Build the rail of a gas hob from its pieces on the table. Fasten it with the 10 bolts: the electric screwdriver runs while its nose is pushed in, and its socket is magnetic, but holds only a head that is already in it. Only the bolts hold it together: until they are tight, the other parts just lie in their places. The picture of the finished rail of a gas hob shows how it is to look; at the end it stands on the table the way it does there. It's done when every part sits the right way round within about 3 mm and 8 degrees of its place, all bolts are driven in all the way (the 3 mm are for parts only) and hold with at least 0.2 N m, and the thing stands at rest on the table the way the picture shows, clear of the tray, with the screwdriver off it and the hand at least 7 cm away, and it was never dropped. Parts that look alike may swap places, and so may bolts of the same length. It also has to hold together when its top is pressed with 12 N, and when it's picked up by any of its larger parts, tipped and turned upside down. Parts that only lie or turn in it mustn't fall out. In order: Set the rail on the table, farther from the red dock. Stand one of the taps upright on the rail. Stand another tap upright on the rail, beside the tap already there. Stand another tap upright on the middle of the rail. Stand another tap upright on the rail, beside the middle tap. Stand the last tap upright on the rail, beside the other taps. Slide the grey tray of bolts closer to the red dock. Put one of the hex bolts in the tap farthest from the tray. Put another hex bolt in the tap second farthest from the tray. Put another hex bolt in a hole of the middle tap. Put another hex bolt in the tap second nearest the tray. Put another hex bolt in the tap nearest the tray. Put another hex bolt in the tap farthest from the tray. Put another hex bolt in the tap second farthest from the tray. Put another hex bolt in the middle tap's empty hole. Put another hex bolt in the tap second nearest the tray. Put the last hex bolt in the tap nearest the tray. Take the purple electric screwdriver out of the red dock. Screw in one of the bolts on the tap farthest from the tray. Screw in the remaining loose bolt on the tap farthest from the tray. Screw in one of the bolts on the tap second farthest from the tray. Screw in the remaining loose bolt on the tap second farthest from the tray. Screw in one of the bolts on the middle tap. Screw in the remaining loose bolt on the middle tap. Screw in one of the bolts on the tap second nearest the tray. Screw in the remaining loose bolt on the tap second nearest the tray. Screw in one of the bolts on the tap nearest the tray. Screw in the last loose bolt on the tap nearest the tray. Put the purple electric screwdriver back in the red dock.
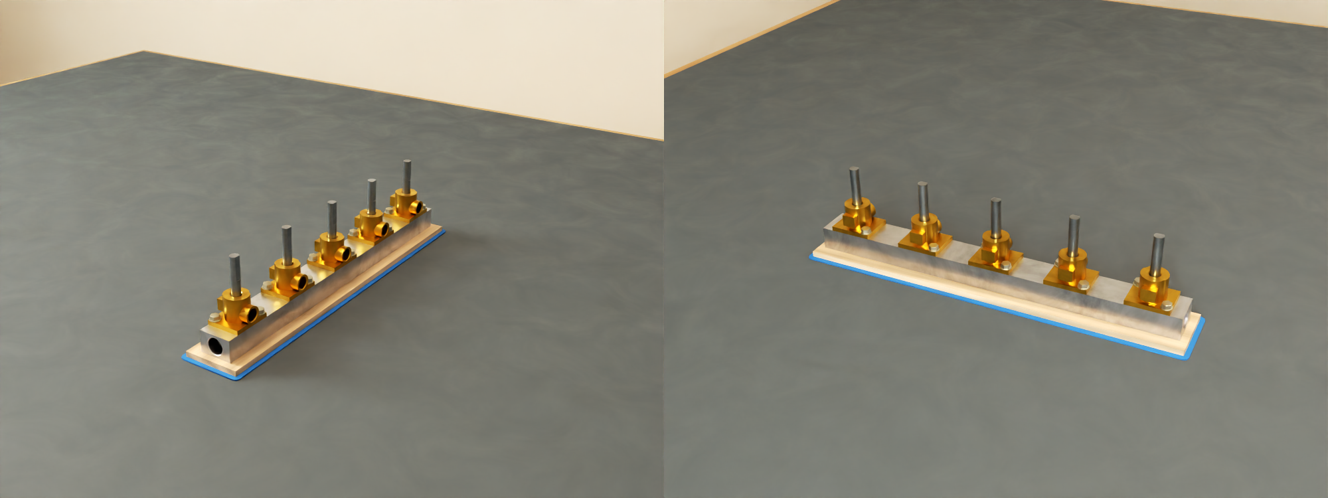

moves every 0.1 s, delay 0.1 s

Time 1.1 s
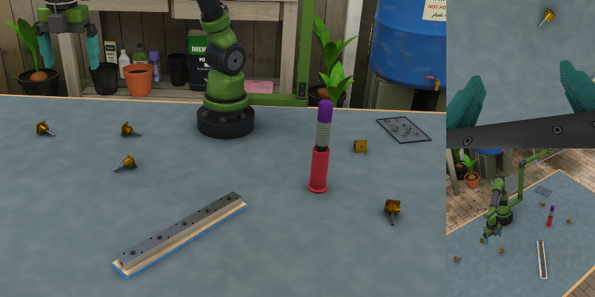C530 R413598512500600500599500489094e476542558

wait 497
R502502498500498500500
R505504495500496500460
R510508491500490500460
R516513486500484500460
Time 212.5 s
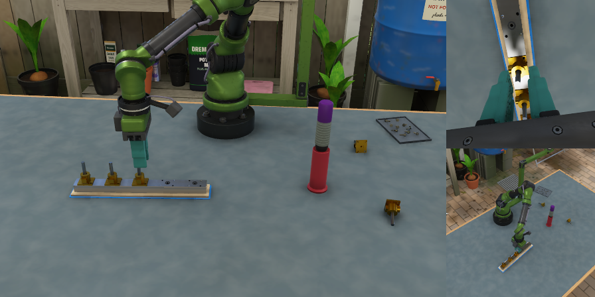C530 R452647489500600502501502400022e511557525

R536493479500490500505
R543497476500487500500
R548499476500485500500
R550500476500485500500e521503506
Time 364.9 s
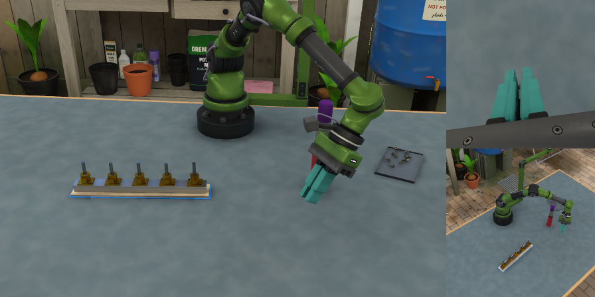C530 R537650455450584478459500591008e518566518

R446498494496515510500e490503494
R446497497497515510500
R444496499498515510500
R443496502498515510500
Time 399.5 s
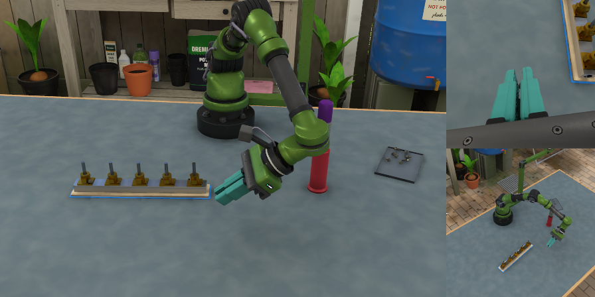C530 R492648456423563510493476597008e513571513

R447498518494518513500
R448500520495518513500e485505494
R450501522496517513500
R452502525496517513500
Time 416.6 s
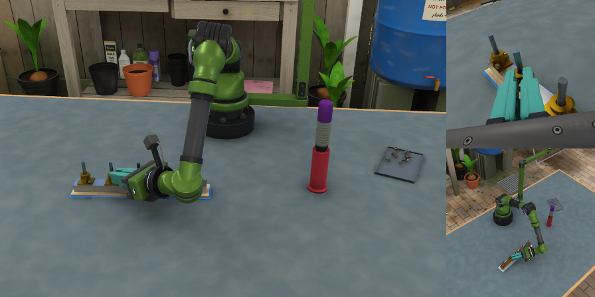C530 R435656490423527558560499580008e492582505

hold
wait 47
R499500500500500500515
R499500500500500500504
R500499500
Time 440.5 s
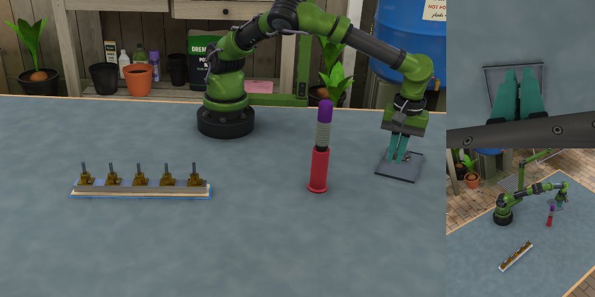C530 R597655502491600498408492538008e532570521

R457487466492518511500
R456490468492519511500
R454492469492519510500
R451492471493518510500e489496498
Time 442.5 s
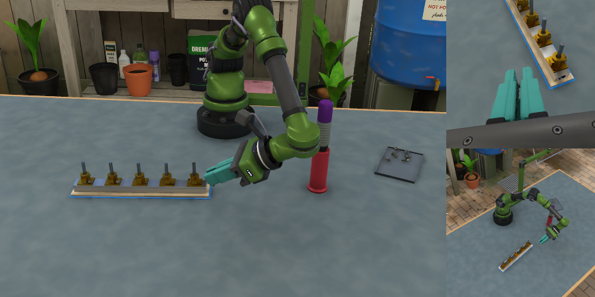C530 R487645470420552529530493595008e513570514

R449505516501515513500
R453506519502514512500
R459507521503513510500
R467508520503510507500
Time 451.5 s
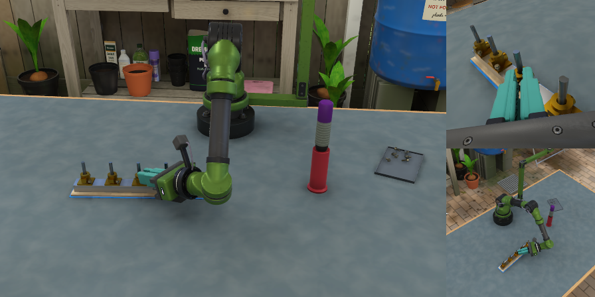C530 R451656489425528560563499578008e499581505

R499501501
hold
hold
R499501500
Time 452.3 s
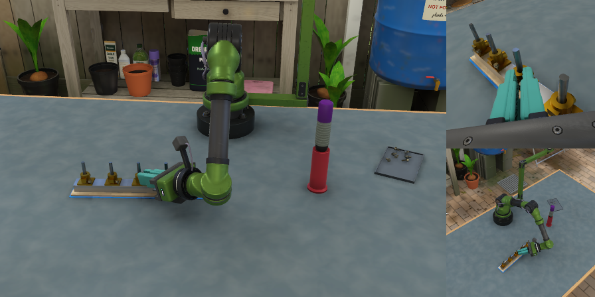C530 R451657489425528560563499578008e498582505

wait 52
R500500500500500500514
R500500500500500500504
hold
R501498499
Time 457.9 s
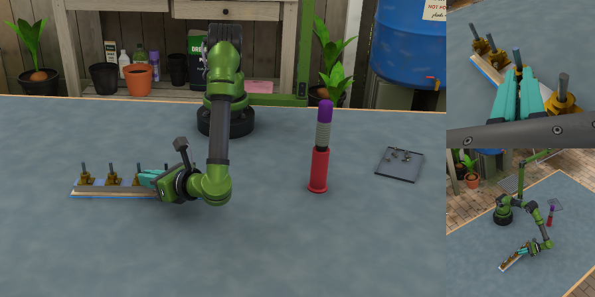C530 R451657489425528560563499578008e498582505

R502495497
R505493494500499500500
R509491491499498499503
R516491486499495496500
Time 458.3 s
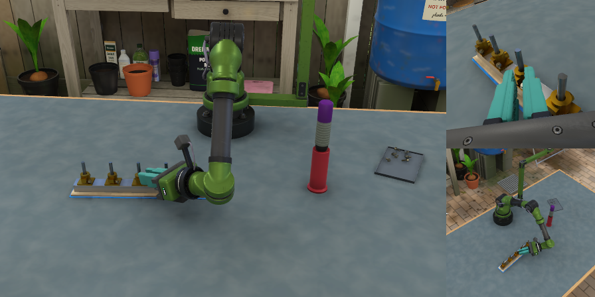C530 R453655488425528560562499579012e499581505

R523492481499492494500
R531495476500489491500
R537497473500487489500
R543498473501485487500
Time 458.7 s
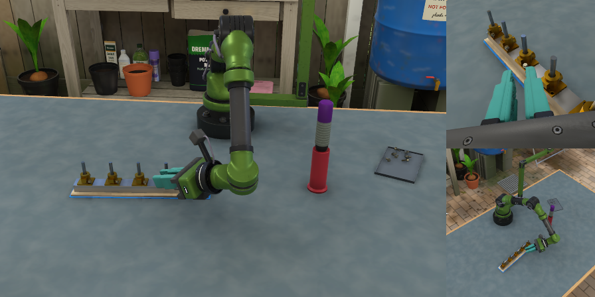C530 R464652479421537549550494586015e504578507

R548498474502483486500
R550498475502482486500e512492506
R551498477503482486500
R551499480503482486500
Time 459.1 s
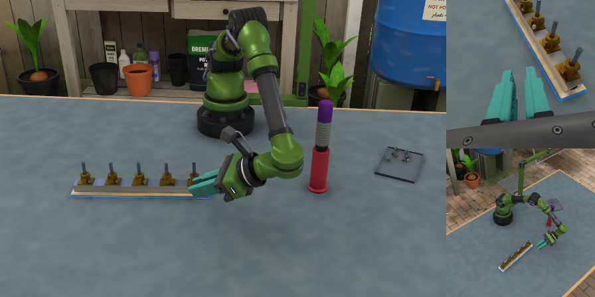C530 R484651468420552530525483595015e511575510

R552501482504482486500
R553502484505482486500
R554502486505482487500
R555502489506481487500
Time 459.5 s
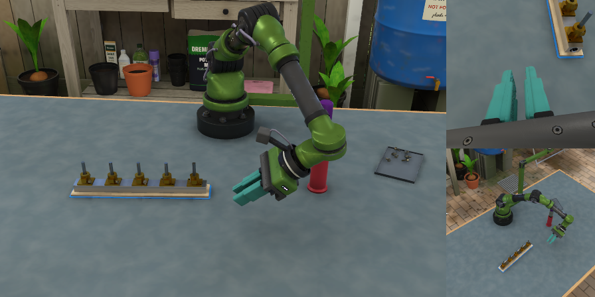C530 R507651460427567513494475597015e517574512

R555502493506481487500e509502502
R555502499506481488500
R556501504506480488500
R557502509507480488500
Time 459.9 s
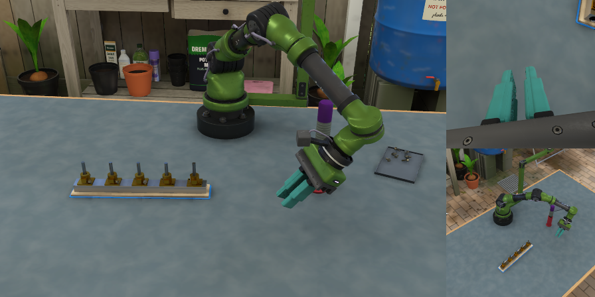C530 R531652458438579501462470588015e522575513

R556502512507480488500
R554503517508480488500
R551503522508479489500
R549503527507479489500e503497504
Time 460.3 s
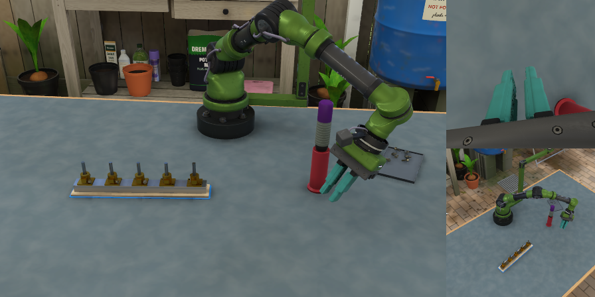C530 R555653464454589494433470568015e527574515

R548503530507479489500
R544504533508479490500
R542505537509479490500
R538505540509479490500
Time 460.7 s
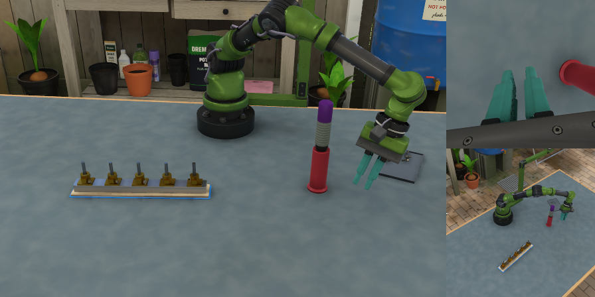C530 R575655478470595492411476539015e528572517

R536505542508479490500
R535505544508479490500
R533505546508479490500e500502499
R529507546508480491500
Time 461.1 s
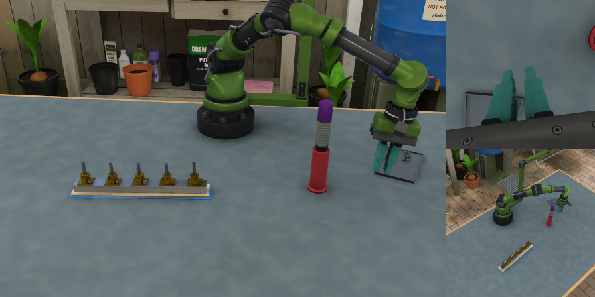C530 R591657496486599497401487507015e529571519

R525508544508482492500
R520510539506485494500
R515510531504490496500
R510509522503494497500
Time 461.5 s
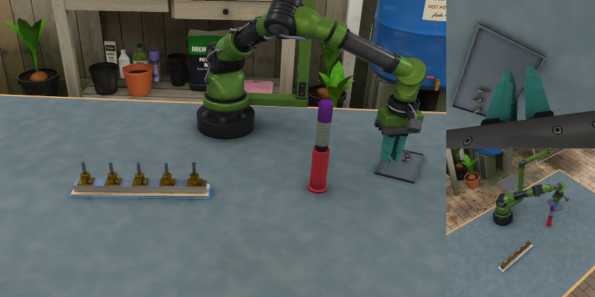C530 R601661514497600504402497481015e531573518

R505506514
R503503507
R501501502500500500500
hold
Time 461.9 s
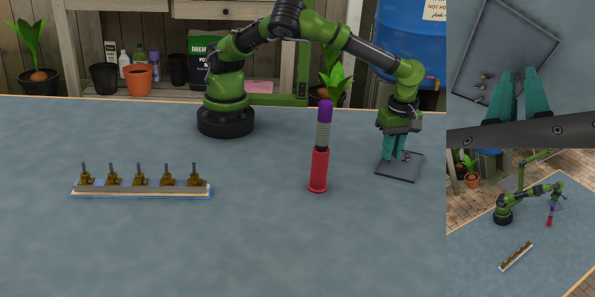C530 R603663520498600506403500478015e533574519

hold
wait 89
R501501500
R502503500
R503505500500501500500
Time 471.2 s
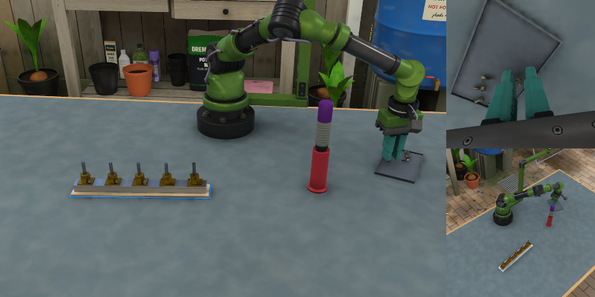C530 R603663519498600506403500477015e533574519

R503508500
R502509500500501500500
R501508501
R500505501
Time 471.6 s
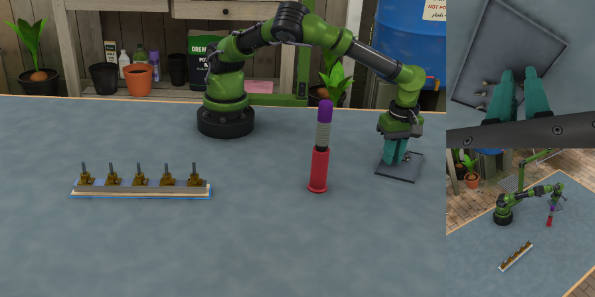C530 R604666519498600506402500479015e535576518

hold
hold
R500500500500500500485
hold
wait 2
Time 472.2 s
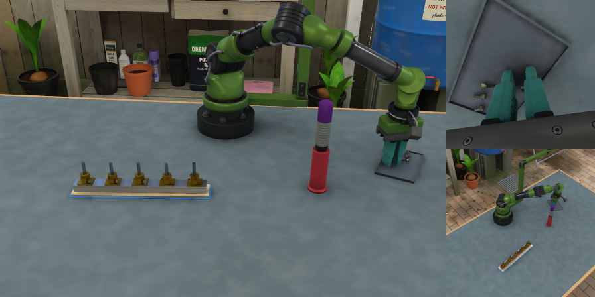C530 R604667520498600506402500479015e535577518

hold
hold
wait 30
R500497500
R500494499
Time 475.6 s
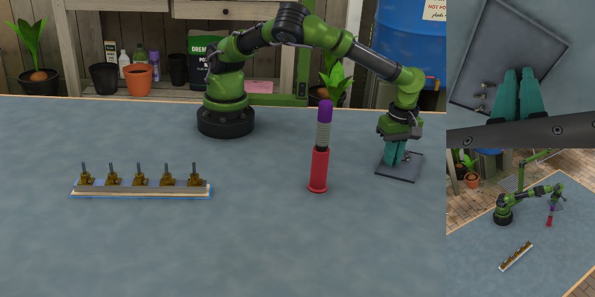C530 R604667520498600506402500479008e535577518

R499490496499502501500
R496486492498505502500
R493482485497508504500
R488478477496512506500
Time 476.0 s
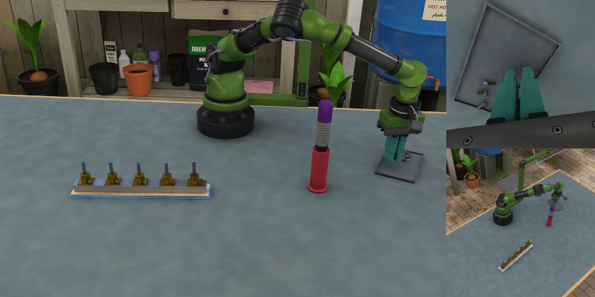C530 R603662517496600504401497484008e534574519

R481476470494517508500e494489505
R474476464492520509500
R469478460491522510500
R465480458491523511500
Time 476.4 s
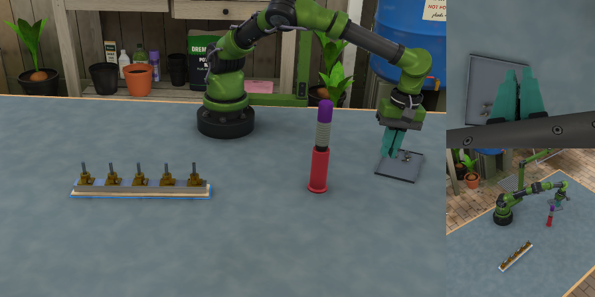C530 R594652504485599497402486510008e532569522

R462482461491523512500
R460484464491523512500
R457485468491523512500
R454487470491523512500
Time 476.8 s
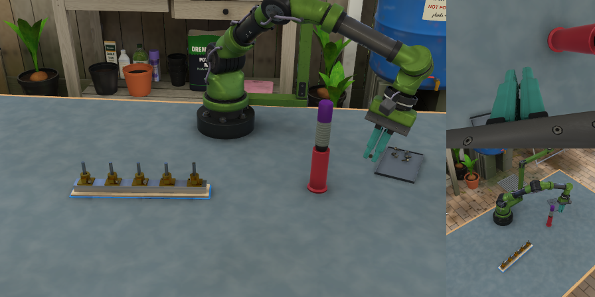C530 R577644487467594493415474546008e530566523

R452491472491523512500
R451495475491522512500
R450497478492522513500e494504493
R449497480492522513500
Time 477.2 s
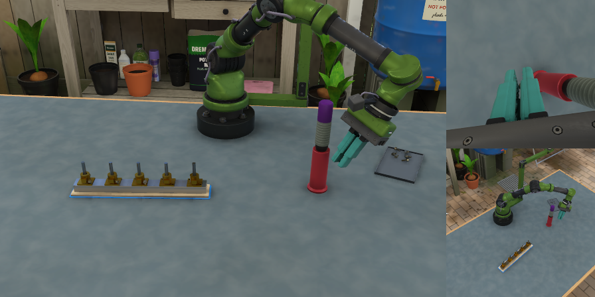C530 R556641476449586495441469575008e528565523

R446497483492521513500
R444497486493521514500
R444499489493521514500
R445500493493520514500
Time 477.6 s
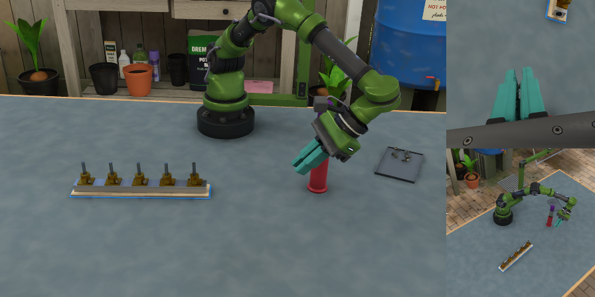C530 R533640469433574506475470592008e525567520

R445500498494520515500
R446500502494520515500e489507491
R446501504495519515500
R446504507495519516500
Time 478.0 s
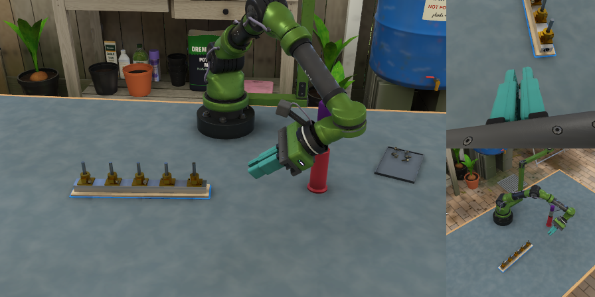C530 R509640468423560521509478597008e521569517

R447508510496519516500
R448509513496518516500
R452511519497517516500
R456512523498515515500e484511490
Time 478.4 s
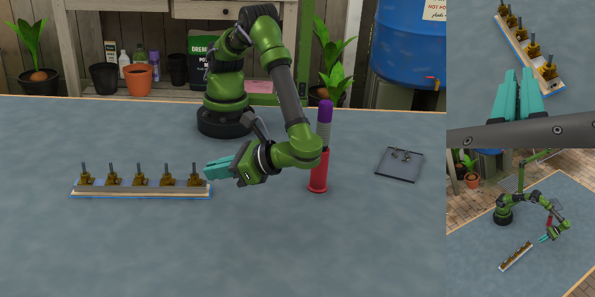C530 R486643473419542541540490591008e517574512

R462512525499513513500
R469512524499511510500
R478511520500508506500
R485511516501505503500
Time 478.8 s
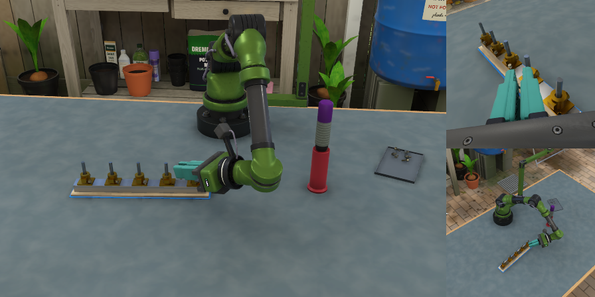C530 R471648483421529555557500582008e510578508

R490511513
R494510510501501500500
R497509506
R498507504
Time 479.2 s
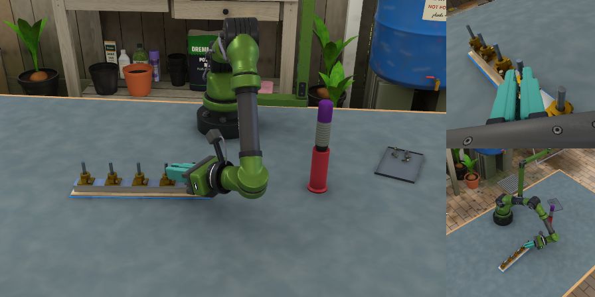C530 R467653489423527558560499580008e507579507

R499504502
hold
hold
hold
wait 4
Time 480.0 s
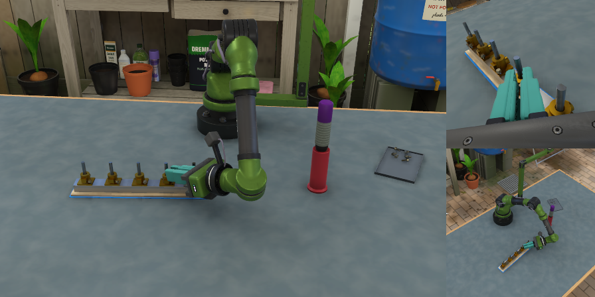C530 R467654489423527558560499580008e506580506

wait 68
R500501500
R501502499
R501503499
R501503500
hold
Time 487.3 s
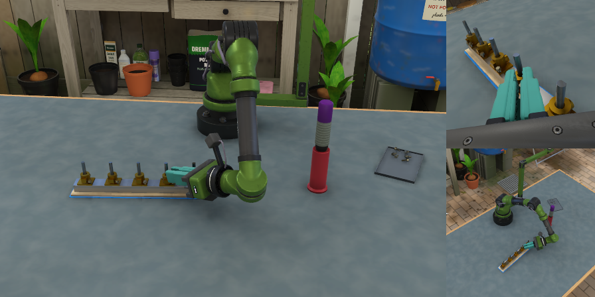C530 R467655489423527558560499580008e506581506

hold
R500501501
R499502501
hold
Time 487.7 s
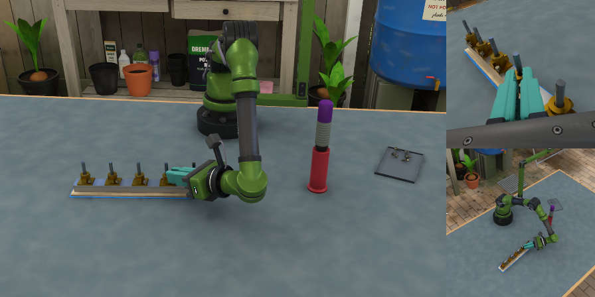C530 R467655489423527558560500580008e507581506

R499503500
hold
R500500500500500500500
hold
hold
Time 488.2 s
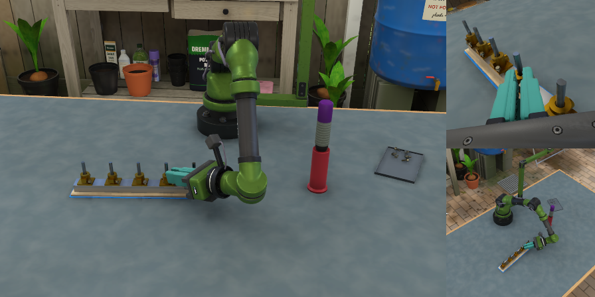C530 R467655489423526558560499580008e507581506

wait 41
R500501500
hold
R499501499
hold
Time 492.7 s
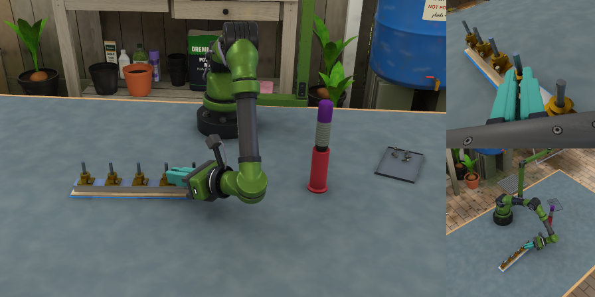C530 R467655489423526558560499580008e507581506

R500501500
R500501501
R500502501
hold
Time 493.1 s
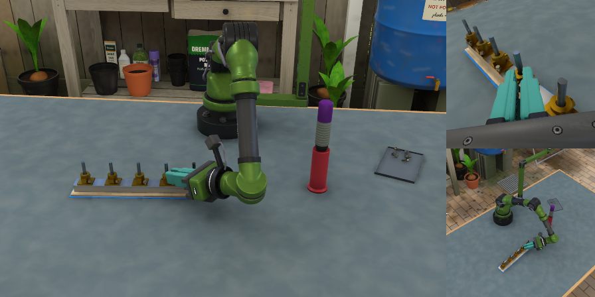C530 R467656489423526558560500580008e507581506

R500502501
hold
hold
hold
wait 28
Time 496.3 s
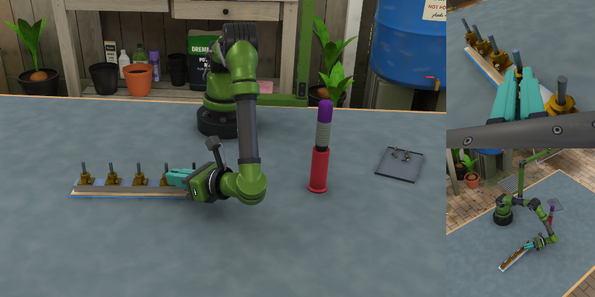C530 R467657489423527558560500580008e507582505

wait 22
R500500500500500500514
R500500500500500500504
hold
R501498500
R502495498
R505492494499499500500
